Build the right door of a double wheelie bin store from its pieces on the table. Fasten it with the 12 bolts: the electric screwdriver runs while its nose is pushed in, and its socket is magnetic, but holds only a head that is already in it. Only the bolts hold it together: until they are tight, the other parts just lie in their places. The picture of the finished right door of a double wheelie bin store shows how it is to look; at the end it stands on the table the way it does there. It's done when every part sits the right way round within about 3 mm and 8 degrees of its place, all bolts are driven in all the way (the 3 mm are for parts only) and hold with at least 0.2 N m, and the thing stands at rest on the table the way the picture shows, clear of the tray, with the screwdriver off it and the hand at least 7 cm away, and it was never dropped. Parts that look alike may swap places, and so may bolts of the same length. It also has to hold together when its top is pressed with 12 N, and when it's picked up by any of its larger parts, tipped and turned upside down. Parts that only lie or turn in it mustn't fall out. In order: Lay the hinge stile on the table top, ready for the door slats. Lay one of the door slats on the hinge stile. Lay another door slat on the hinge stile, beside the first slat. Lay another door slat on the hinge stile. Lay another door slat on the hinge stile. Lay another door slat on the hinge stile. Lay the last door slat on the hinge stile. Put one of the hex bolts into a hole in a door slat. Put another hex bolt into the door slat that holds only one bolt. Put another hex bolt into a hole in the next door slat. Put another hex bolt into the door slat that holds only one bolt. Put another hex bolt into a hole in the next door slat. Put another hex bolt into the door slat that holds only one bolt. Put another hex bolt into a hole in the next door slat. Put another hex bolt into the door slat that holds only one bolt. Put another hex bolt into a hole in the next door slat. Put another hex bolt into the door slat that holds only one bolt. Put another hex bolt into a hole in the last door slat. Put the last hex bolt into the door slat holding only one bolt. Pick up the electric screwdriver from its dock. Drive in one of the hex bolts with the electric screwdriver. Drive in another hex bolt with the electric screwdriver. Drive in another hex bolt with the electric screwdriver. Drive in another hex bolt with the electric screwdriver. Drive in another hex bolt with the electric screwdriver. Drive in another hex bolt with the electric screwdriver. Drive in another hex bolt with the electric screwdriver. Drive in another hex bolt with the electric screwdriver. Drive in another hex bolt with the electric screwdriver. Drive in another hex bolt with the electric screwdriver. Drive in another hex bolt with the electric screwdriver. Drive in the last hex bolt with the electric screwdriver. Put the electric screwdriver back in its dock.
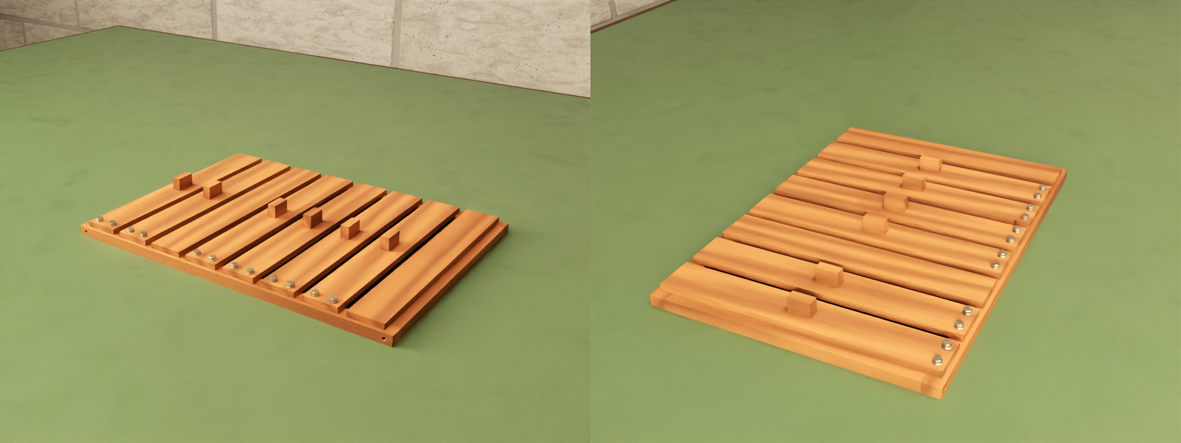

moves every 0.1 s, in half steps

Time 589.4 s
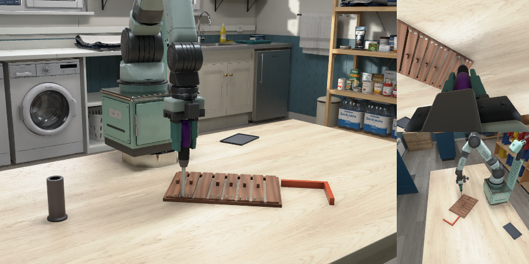C513 R492584547499600501417500445034e478454582

hold
hold
hold
hold
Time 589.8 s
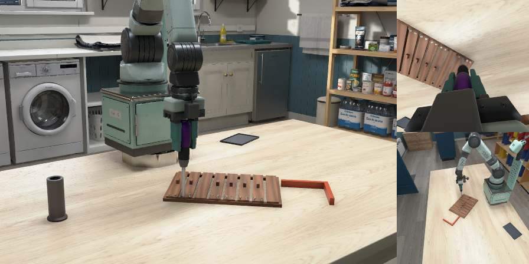C513 R492584547499600501417500445034e478454582

hold
hold
hold
hold
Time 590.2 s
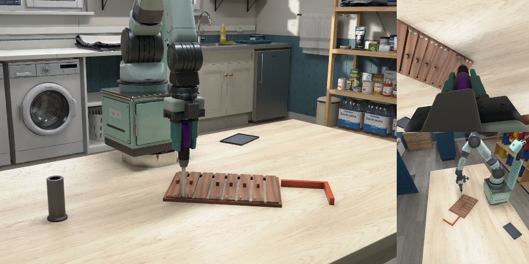C513 R492584547499600501417500445034e478454582

hold
hold
hold
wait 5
R500506500
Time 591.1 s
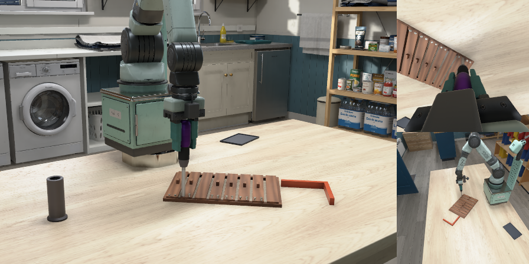C513 R492584547499600501417500445034e478454582

R502500500500500502500
R508496500500500506500
R518498497501500514500
R528502496503500522500
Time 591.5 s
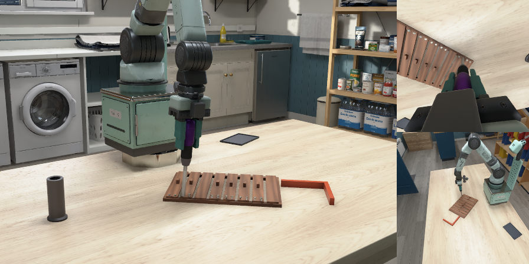C513 R495583546491600502417493445034e483454584

R534504494504500528500
R538506496504500530500
R538508496502500530500
R536510496502500528500
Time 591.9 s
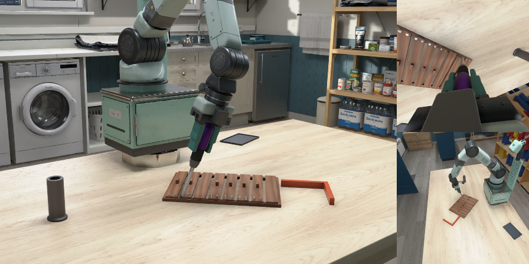C513 R503584545467594504421475444034e502462586

R528508494503500522500
R520506495501500516500
R512498497
R504492500
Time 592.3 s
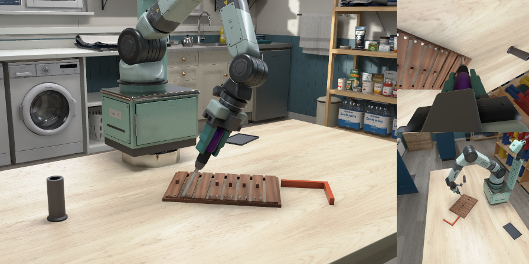C513 R507585544457590505424467444034e510469586

R496484502498500492500
R490480501499500486500
R482478503497500476500
R476482505498500470500
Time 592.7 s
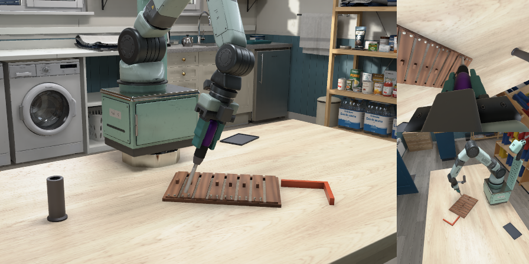C513 R504581545471595504420477445034e503462587

R474484505496500470500
R478490505496500472500
R480494503497500476500
R480498501497500478500
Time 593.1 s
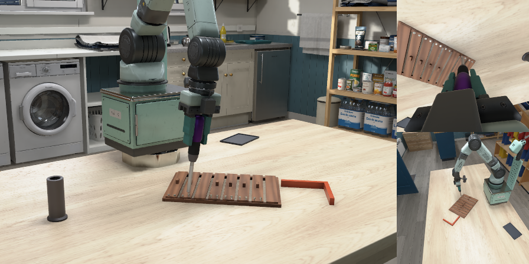C513 R499580546491600501417493445034e488454587

R482500501497500482500
R486500503499500486500
hold
R498500500
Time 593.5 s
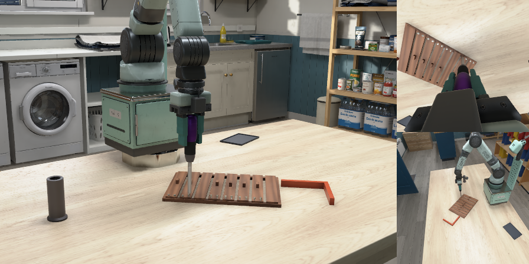C513 R496580546499600500416500445034e480452585

hold
hold
hold
hold
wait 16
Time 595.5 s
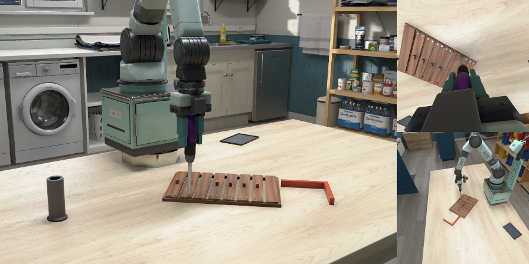C513 R496580546499600500416500445034e480452585

R498498502
hold
R500500500
R500502500
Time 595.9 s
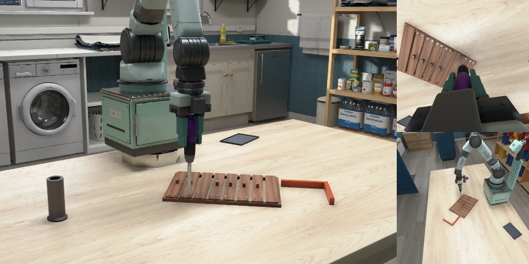C513 R496581546499600500416500445034e480452585

R500504500
hold
R500504500
hold
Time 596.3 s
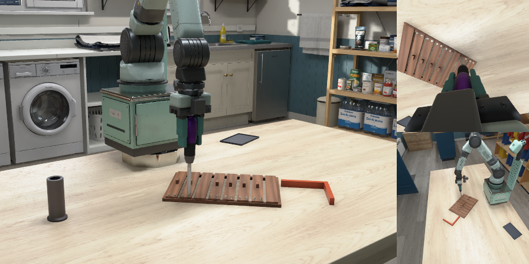C513 R496581546499600500416499445034e481453585

hold
hold
hold
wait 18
R500506500
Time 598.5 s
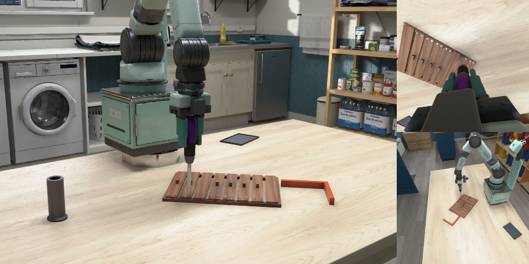C513 R496581546499600501416500445034e481453584

R500508498
R500510498
R498510500
R498510502
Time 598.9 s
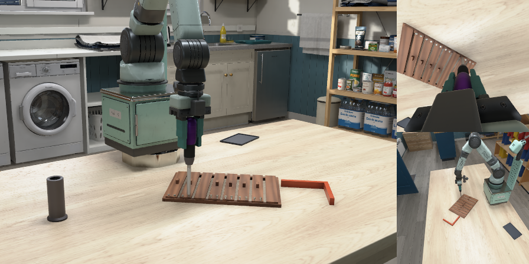C513 R496582546499600500417499445034e481453584

R500510502
hold
R500508502
R500508502
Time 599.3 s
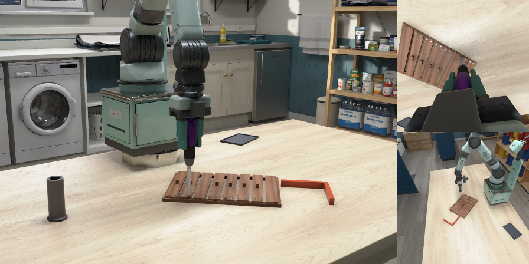C513 R496582546499600500416499445034e481454583

R500510502
hold
hold
hold
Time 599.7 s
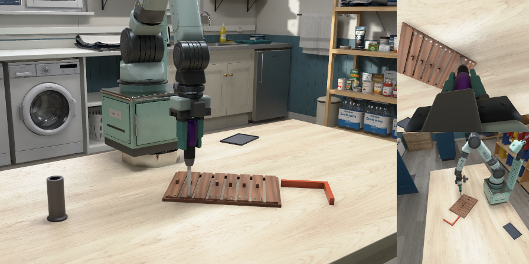C513 R496583546499600500416499445034e481454583

R498508500500500498500
hold
R500508500
hold
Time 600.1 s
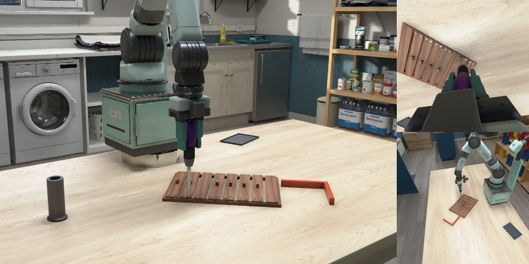C513 R496583546500600501416500445034e480454583

hold
R500508502
hold
R502508502
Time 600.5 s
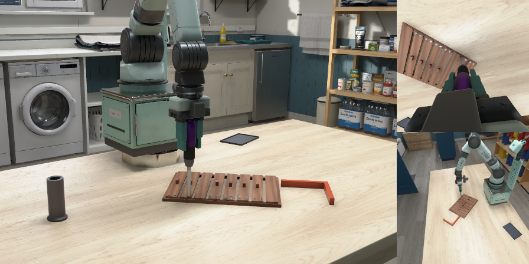C513 R496583546500600500416500445034e480454583

R502510500
hold
hold
R502510502
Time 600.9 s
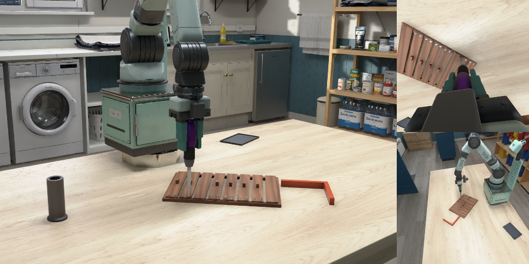C513 R496583546499600501416500445034e481454583

hold
hold
R500510500
hold
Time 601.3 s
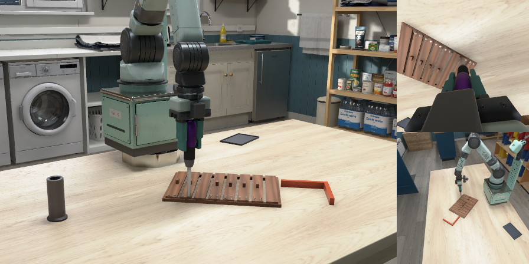C513 R496583546499600501416500445034e481454583

hold
hold
hold
hold
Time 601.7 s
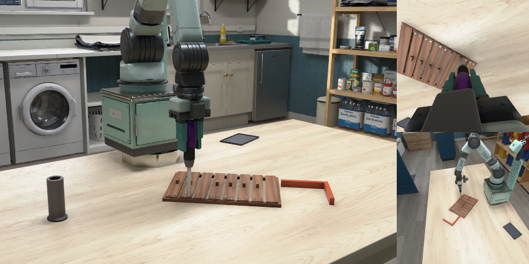C513 R496584546500600501416500445034e481454582

hold
hold
hold
hold
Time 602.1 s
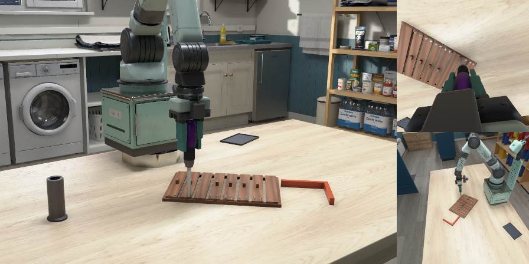C513 R496584546500600501417500445034e481454582

hold
hold
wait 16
R504506500500500500500
R506502500500500502500
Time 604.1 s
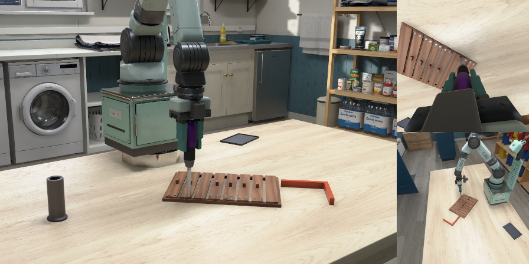C513 R496584546499600501416499445034e481454582

R512500499501500510500
R522500497503500518500
R532502496503500526500
R536506494504500530500
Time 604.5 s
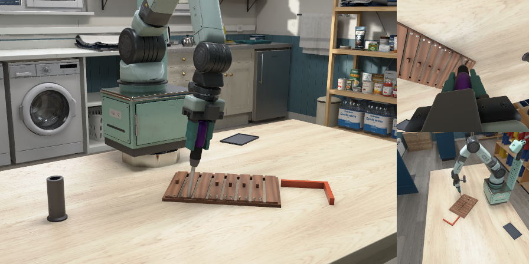C513 R502583545482598503418486445034e493457585

R538508494504500530500
R536510494502500530500
R532508496501500526500
R524506495501500518500
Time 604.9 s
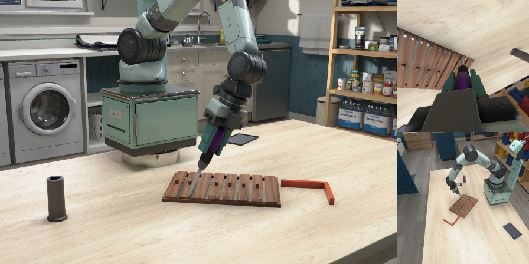C513 R509585544460592505423470444034e509467587

R516502499501500510500
R506496500
R498488502500498496500
R492482504499500490500
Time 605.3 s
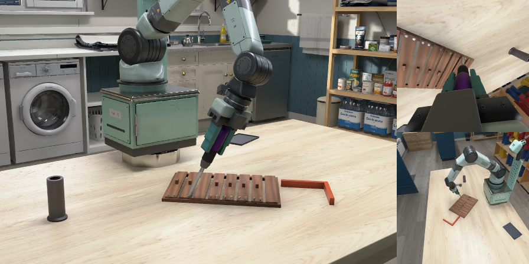C513 R510584544460591505423469444034e511469587

R494478502497500482500
R500480500495500474500
R504482498496500468500
R506488500496500470500
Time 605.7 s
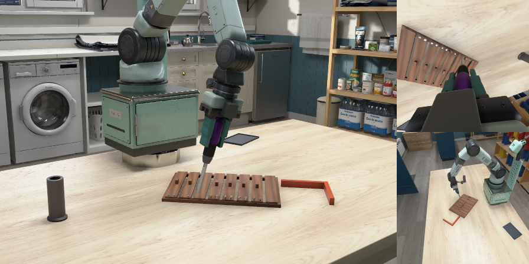C513 R510580544479598502418484445034e501460588

R504492500497500474500
R504496500497500478500
R502498498497500480500
R502500500499500484500
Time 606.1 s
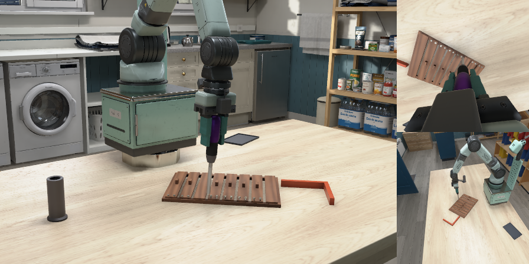C513 R510580544496600500417497445034e491456586

R502502500499500488500
hold
R500498500
hold
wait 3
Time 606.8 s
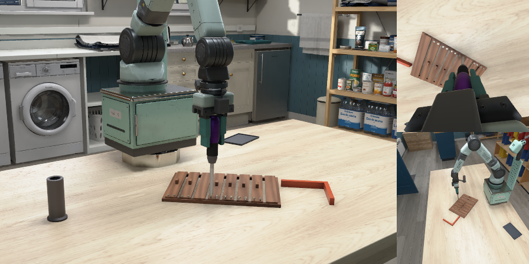C513 R511580544500600500417500445034e489455585

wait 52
R498498500
hold
R498500500
R500500498
R500500498
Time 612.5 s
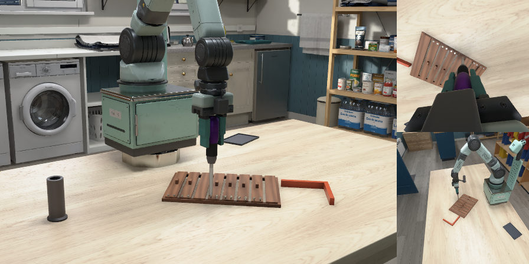C513 R510581544500600500417500445034e488455585

R500500500
R500502502
R500502502
hold
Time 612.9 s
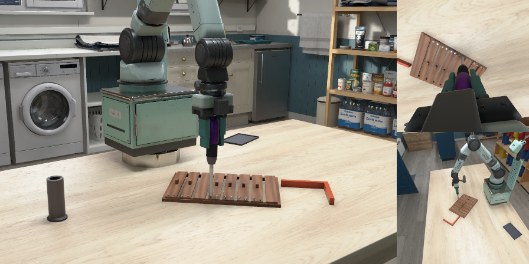C513 R510581544500600500417500445034e489455585

R500502500
hold
hold
hold
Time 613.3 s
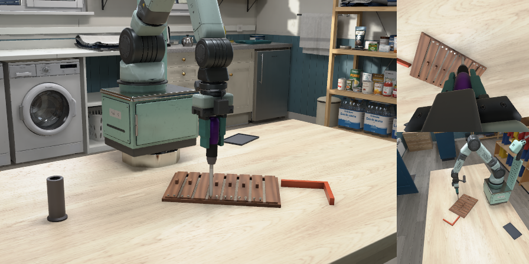C513 R510581544500600500417500445034e489455585

hold
hold
hold
hold
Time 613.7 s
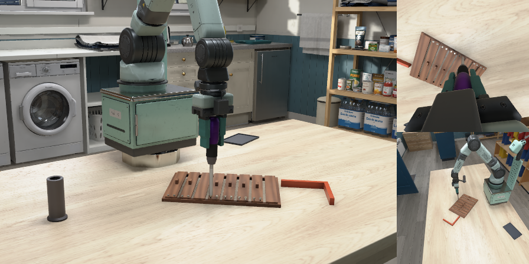C513 R510581544500600500417500445034e489455585

hold
hold
hold
hold
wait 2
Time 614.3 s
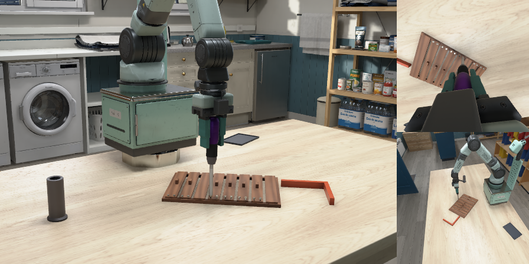C513 R510581544500600500417500445034e489455585

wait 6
R500504500
R502508500
R502510500
R500512500
